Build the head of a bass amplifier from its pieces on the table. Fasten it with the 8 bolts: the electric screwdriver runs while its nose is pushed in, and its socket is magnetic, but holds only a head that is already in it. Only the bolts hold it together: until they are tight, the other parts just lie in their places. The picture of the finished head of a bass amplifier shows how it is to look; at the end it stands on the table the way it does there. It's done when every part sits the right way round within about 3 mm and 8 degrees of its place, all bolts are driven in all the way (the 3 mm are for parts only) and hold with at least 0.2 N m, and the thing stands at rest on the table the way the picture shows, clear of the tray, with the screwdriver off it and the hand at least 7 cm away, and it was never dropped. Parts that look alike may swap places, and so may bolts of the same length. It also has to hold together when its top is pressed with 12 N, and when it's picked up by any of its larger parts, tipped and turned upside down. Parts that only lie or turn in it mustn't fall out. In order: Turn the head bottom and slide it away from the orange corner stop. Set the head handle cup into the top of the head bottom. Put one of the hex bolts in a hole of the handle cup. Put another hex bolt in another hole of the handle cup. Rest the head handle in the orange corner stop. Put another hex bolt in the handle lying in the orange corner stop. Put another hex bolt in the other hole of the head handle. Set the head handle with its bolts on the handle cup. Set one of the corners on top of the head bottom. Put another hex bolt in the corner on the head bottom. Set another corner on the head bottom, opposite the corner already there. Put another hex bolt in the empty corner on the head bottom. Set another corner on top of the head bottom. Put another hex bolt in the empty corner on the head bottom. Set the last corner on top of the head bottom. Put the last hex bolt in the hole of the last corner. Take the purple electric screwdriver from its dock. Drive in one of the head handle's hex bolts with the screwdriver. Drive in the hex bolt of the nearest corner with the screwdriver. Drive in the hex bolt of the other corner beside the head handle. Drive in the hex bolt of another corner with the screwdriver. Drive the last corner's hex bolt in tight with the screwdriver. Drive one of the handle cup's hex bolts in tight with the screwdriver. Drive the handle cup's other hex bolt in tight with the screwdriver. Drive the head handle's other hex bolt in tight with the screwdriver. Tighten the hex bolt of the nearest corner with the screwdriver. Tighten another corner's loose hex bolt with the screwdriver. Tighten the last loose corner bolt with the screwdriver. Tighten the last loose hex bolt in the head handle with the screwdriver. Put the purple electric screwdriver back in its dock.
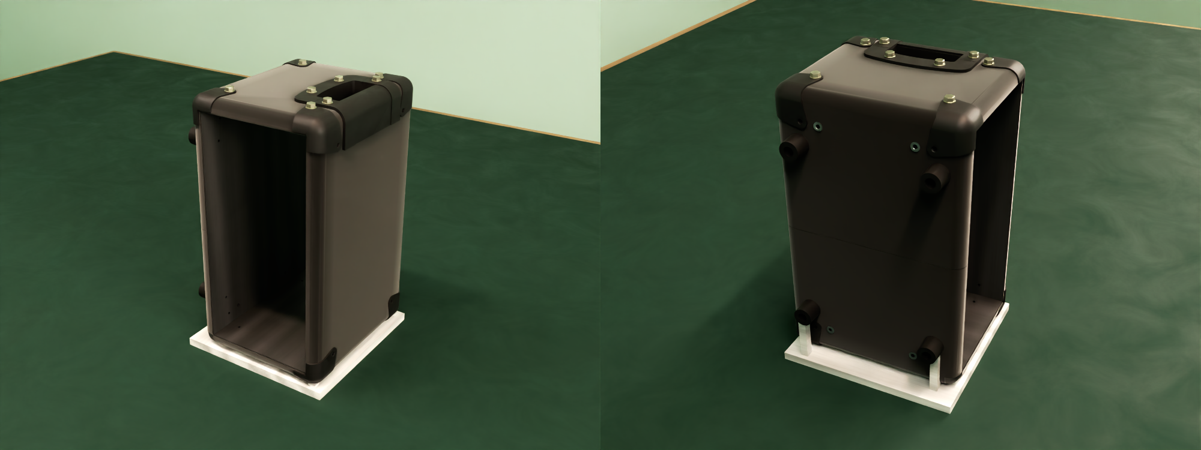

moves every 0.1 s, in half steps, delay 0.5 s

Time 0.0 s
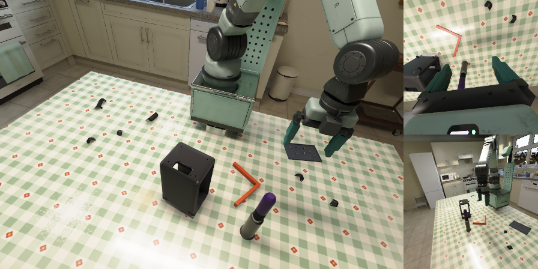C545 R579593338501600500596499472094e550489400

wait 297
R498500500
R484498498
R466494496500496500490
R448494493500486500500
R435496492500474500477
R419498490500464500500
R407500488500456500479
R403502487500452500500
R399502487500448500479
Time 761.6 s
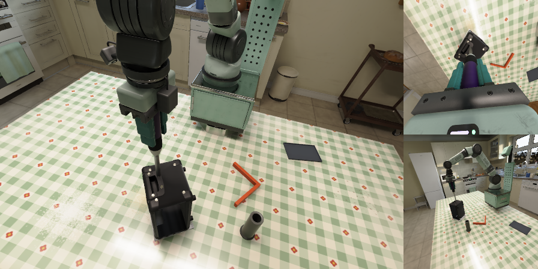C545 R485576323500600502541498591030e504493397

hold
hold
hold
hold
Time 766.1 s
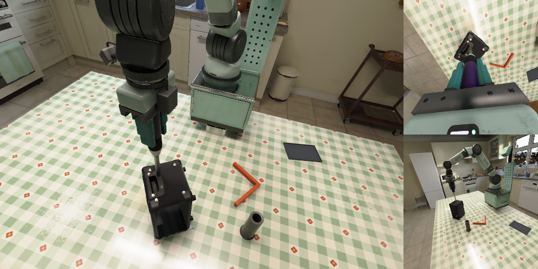C545 R485576323500600502541498591030e504493397

R506488501498500500500
hold
hold
hold
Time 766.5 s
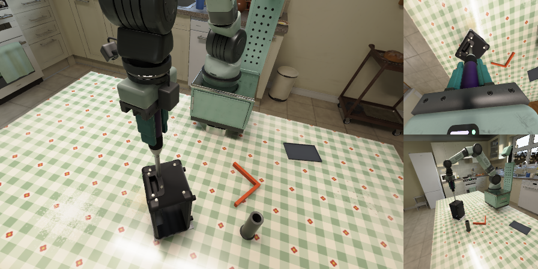C545 R486573322500600500541500591030e505492398

hold
hold
hold
hold
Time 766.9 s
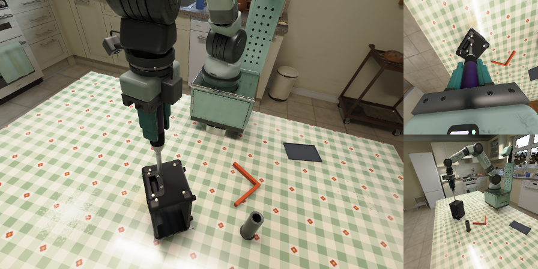C545 R487571322500600498541502591030e506491400

hold
hold
hold
hold
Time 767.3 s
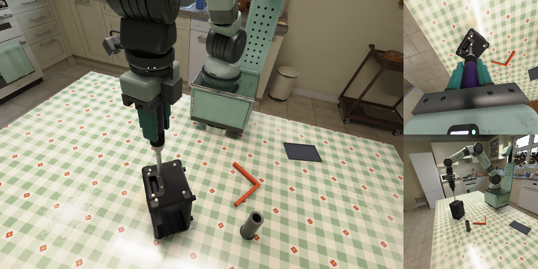C545 R487571322500600498541502591030e506491400

hold
hold
hold
hold
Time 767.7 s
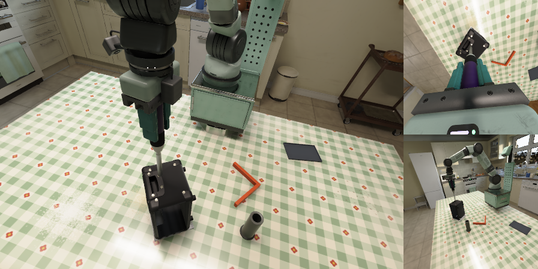C545 R487571322500600498541502591030e506491400

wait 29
R501498506496500499500
R502496514492500501500
R505496523485502504500
R506498529481502506500
R506500529481500506500
R507500523488500502500
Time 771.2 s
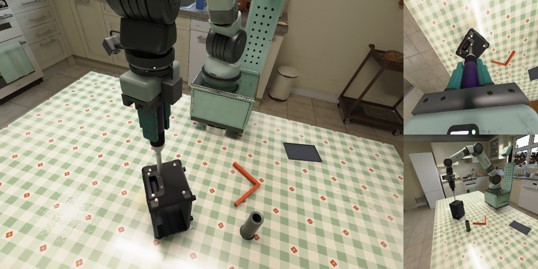C545 R487571322500600498541502591030e506491400

R504500515494500501500
hold
hold
hold
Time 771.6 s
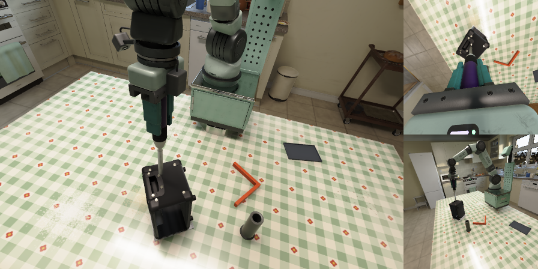C545 R487571326497599488542512590029e509486408

hold
hold
R500498500498500500500
hold
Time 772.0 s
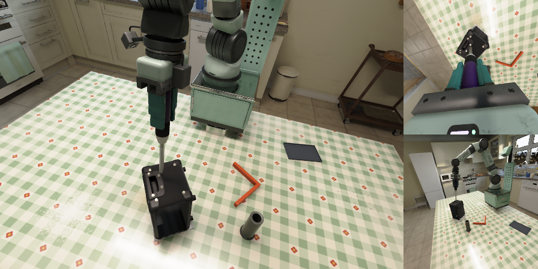C545 R488572330496598482541518589030e512483413

hold
hold
hold
hold
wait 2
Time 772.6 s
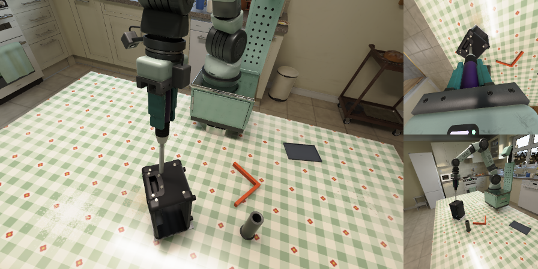C545 R488572330496598481541518589030e512483413

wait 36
R496506501
R492518503
R487522504
hold
hold
hold
hold
R500500500
hold
